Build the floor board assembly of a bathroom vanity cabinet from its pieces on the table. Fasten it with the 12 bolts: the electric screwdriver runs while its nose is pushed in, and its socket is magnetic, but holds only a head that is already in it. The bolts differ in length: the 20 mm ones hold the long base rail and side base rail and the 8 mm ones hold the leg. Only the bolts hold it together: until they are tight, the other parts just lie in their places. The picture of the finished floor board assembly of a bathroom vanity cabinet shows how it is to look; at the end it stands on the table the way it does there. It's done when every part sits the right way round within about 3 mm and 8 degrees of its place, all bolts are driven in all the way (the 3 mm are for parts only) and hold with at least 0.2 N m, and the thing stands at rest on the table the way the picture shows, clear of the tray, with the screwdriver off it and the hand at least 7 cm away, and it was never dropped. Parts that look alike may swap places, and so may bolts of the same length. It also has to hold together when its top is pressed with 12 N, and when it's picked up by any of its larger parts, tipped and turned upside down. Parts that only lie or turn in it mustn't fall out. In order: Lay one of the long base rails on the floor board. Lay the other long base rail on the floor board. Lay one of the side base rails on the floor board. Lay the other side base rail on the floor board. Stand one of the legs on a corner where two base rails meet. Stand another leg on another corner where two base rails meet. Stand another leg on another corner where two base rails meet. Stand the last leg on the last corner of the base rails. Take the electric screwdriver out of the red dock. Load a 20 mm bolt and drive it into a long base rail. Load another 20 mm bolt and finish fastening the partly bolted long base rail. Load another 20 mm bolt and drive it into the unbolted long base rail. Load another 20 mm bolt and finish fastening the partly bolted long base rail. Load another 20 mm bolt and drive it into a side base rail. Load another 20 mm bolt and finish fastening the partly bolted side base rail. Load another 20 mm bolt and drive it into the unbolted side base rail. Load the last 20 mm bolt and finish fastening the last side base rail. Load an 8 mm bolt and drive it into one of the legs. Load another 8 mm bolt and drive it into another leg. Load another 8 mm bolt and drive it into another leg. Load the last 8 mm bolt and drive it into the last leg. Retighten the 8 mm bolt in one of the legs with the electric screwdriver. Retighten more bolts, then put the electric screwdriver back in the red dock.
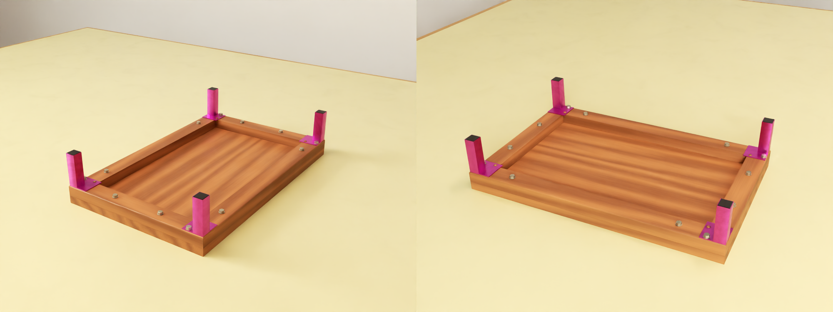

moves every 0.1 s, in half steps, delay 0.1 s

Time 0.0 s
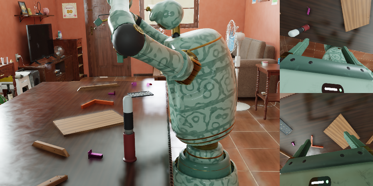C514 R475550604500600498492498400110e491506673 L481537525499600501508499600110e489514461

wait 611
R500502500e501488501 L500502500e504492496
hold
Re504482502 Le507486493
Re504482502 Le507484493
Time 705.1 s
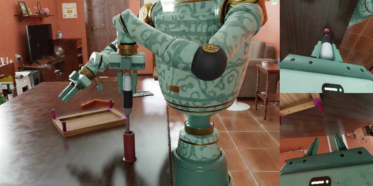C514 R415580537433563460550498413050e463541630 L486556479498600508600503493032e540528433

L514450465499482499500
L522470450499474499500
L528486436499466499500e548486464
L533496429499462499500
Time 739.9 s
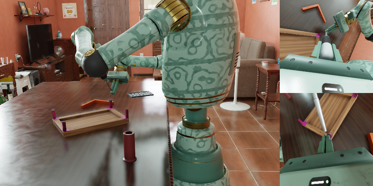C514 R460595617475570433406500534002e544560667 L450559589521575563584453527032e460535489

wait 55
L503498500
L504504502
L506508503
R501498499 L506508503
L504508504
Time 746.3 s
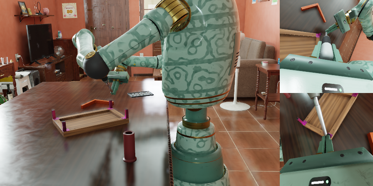C514 R460596617476570433406500534002e544560667 L450562590522574563586454524032e461537490

L500500500509528524500
L500502497510528523500
L503502497509528524500
L507500499509530524500
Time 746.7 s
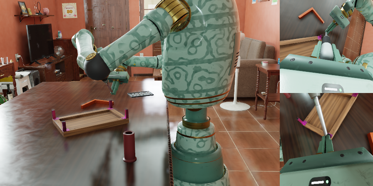C514 R460596617476570433406500534002e544560667 L450562590523574563595469502032e461538491

L507498502507530523500
L504496504509530522500
R500496500 L500496506510528523500
L498498504510528523500e507512510
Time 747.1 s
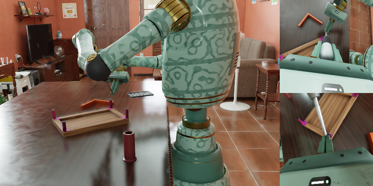C514 R460596617476570433406500534002e544560667 L450562590523575562597487480032e462539491

L499500501510528523500
L500502500510528523500
L501500499510528523500
L501498499509528524500
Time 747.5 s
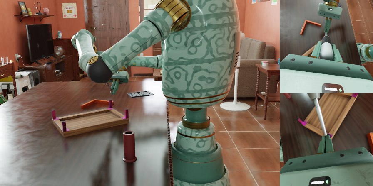C514 R460595617475570433406500534002e544559667 L449562590525574562591505459032e463541493

L503498500509528524500
L501496501507528523500
L500496500509528522500
L500498500510528523500
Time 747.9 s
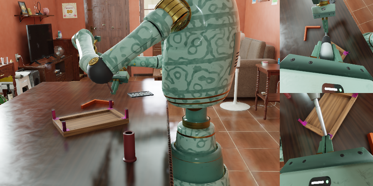C514 R460595617475570433406500534001e544559667 L449562590525575561577523441032e463542493

L501498501510528523500
L501498501509528522500
L501498501509528522500
L503498500509524519500
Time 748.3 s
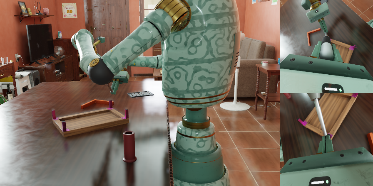C514 R460595617475570433406500534001e544559667 L449562591525575561558539428032e464543494

hold
L501498501503504503500
hold
hold
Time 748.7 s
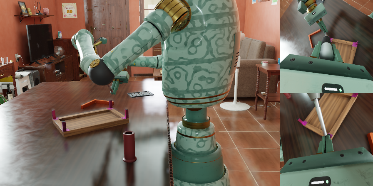C514 R460595617476570433406500534002e544559667 L449562591525575561548545425032e464543494

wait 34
R500500497500500500515
R500500497500500500512
hold
L501496499
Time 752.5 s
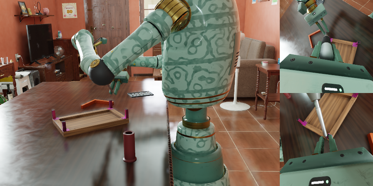C514 R460595616476570433406500534014e544559666 L449562591525575561548545425032e464544495

hold
R504496504
R505492509
R505488514 L501496499
R507486523503498500500 L503496497499498499500
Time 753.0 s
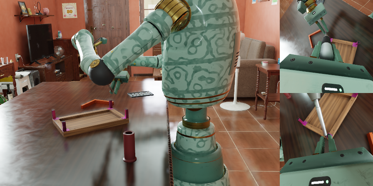C514 R460595617476570433406500534014e545559667 L449562591525575561549545425032e464544494

R515488537507494499500e506490519 L505496493496492498500
R522494551511490501500 L508496490492488500500
R527504565517486501500 L512496486487482498500
R529512576521484500503 L515496484483476496500
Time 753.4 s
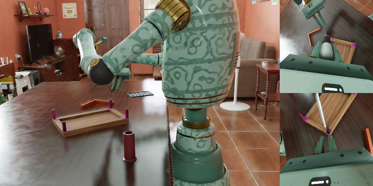C514 R463593625478573436405499531014e547557672 L450562590523577560553542426032e464543493

R532514582523482498500 L518494478479472495500e490482492
R533516581524480500497 L521494475478468493500
R533516584524480500500 L522496474476466495500
R532516585526482498500 L522494474476466495500
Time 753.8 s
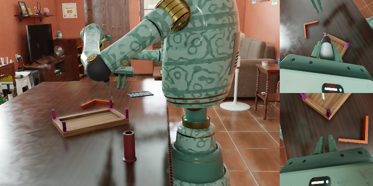C514 R470596643486583446402494517012e549551679 L454561585513585551569529434032e462538491

R530514586526482498500e513482520 L522492474476466495500
R530514586524482500500 L524492473476468495500
R530514586524480500500 L524492473476468495500
R530512586525480501503 L525492474476466495500
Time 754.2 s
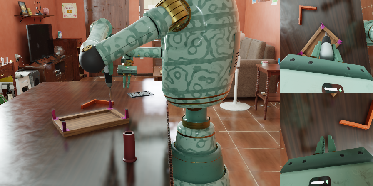C514 R477599662493592461400493502012e552547684 L458560579504593536585515450032e457531492

R533512589527482500500 L524492476476466495500
R533514589526482498495 L524494476476466495500
R529514588524482500500 L522496474476468495500
R527514583524482500500e517496506 L522500477478470496500
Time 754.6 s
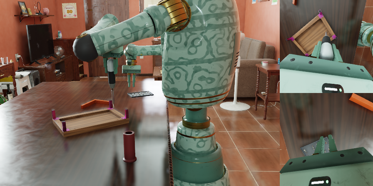C514 R484603681497597478401494486013e556543688 L464559573500598519596505472032e452521495

R529518579524482500500 L519506480482476495500
R527520571521484500500 L516514485486482497500
R519522553517488501500 L510520491492488497500
R511524536511492501500 L506520495496494498500
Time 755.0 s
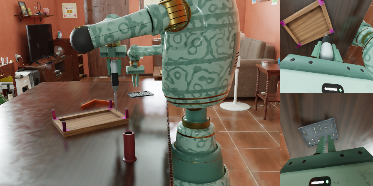C514 R490607698499600494404497472010e560542689 L468561569501600505599500490032e450516499

R506520519506496500500 L503516497
R504514507 L501512499
R503508500503500500500
R501502499
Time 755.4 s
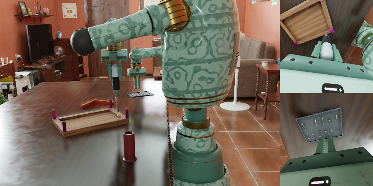C514 R491611704499600499405498468010e560543689 L469565568501600503600499492032e450518499

hold
hold
hold
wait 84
L500500497
